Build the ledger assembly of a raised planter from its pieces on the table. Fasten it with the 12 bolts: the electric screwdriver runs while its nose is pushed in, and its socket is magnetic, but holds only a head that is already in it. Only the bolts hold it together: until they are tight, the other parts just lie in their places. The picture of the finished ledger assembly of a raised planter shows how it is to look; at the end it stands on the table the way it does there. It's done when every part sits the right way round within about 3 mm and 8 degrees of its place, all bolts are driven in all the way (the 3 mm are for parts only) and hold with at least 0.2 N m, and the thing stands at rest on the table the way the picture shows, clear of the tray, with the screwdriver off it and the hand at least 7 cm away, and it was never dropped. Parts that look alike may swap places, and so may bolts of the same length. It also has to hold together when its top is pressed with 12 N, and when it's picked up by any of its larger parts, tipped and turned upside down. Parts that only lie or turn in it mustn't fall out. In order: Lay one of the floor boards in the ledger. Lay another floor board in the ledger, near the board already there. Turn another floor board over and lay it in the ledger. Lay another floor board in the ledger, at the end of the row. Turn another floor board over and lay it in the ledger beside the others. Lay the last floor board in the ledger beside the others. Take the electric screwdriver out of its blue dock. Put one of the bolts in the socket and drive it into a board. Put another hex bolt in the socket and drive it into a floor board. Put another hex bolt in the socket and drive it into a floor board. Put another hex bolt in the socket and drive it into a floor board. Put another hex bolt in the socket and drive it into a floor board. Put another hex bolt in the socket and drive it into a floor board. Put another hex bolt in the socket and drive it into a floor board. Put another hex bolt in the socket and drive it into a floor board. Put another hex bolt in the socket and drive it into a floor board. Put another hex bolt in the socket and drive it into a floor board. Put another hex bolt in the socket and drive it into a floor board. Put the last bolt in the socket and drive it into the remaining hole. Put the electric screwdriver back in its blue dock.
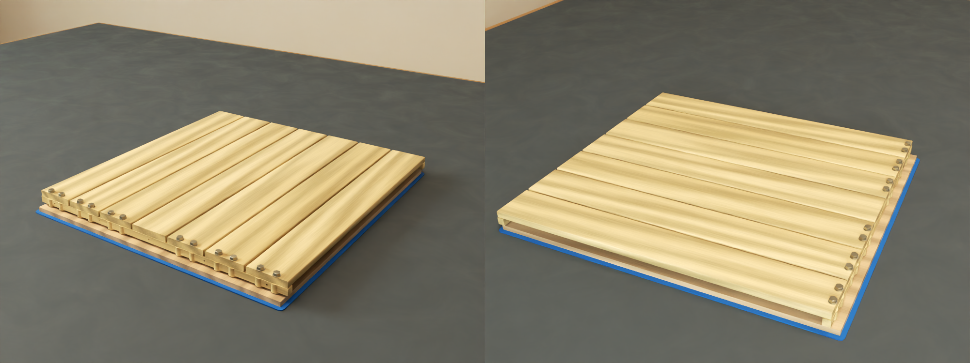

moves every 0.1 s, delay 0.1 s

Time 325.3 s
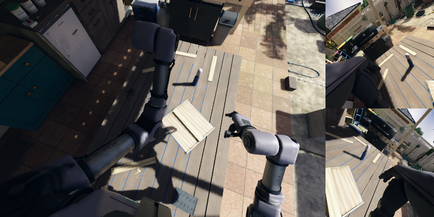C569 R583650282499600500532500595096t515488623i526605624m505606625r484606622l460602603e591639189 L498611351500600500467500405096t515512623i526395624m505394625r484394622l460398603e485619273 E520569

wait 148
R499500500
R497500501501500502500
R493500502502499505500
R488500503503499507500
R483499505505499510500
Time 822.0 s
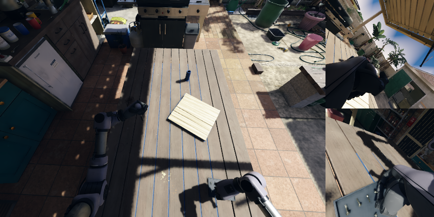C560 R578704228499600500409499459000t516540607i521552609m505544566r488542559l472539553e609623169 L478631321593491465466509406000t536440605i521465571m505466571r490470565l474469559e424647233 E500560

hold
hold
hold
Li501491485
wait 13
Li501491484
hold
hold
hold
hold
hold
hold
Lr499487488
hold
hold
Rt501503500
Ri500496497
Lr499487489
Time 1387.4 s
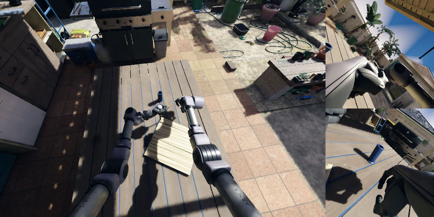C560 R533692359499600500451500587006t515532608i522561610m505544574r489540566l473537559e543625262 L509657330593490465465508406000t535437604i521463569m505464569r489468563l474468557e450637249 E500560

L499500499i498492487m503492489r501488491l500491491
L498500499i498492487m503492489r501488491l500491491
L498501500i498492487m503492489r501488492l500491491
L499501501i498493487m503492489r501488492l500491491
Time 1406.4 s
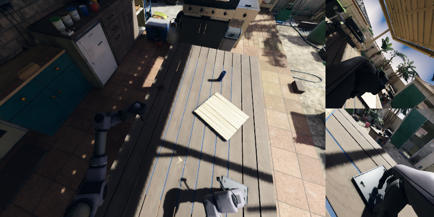C560 R596706232500600500600500502006t515532608i522561610m505544574r489540566l473537559e558638153 L483632322594489467467507406000t535437603i521463569m505464569r489468563l474468557e431648233 E500560

Li498493487m503492489r501488492l500491491
R501500500500500500500 Li498493487m503492489r501488492l500491491
Li498493487m503492490r501488492l500491491
Li498493487m503492490r501488492l500491491
Li498493487m503492490r501488492l500491491
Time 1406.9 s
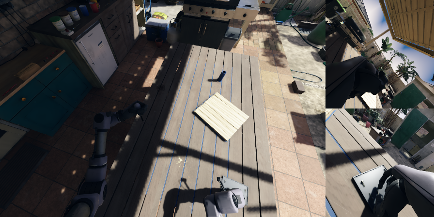C560 R596705232499600500600501503006t515532608i522561610m505544574r489540566l473537559e559637152 L483632322594489467467507406000t535437603i521463569m505464569r489468563l474468557e431648233 E500560

Li498492487m503492489r501488492l500491491
Li498492487m503492489r501488492l500491491
Li498493487m503492489r501488492l500491491
Li498493487m503492490r501488492l500491491
Li498493487m503492490r501488492l500491491
Li498493487m503492490r501488492l500491491
Li498493487m503492489r501488492l500491491
Li498493487m503492489r501488492l500491491
Li498492487m503492489r501488492l500491491
Li498492487m503492490r501488492l500491491
Li498493487m503492490r501488492l500491491
Li498493487m503492490r501488492l500491491
Li498493487m503492489r501488492l500491491
Li498493487m503492489r501488492l500491491
Li498492487m503492489r501488492l500491491
R503502499500503500500 Li498492487m503492490r501488492l500491491
R506504497500507500500 Li498493487m503492490r501488492l500491491
R505503497 Li498493487m503492490r501488492l500491491
R501501499500502500500 Li498493487m503492489r501488492l500491491
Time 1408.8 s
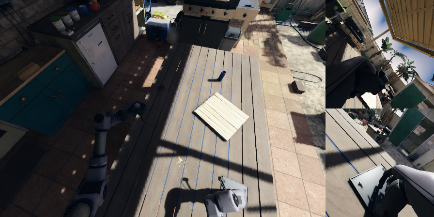C560 R598707231499600500600501497006t515532608i522561610m505544574r489540566l473537559e560638153 L483632322594489467467507406000t535437603i521463569m505464569r489468563l474468557e431648233 E500560

Li498492487m503492489r501488492l500491491
Li498492487m503492489r501488492l500491491
Li498493487m503492490r501488492l500491491
R501501500 Li498493487m503492490r501488492l500491491
R501504500 Li498493487m503492490r501488492l500491491
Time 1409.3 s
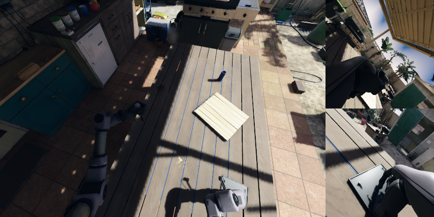C560 R598707231499600500600501496006t515532608i522561610m505544574r489540566l473537559e561638153 L483632322594489467467507406000t535437603i521463569m505464569r489468563l474468557e431648233 E500560

R500505500 Li498492487m503492489r501488491l500491491
R500505500 Li498492487m503492489r501488491l500491491
R500504500 Li498493487m503492489r501488492l500491491
R500504500 Li498493487m503492490r501488492l500491491
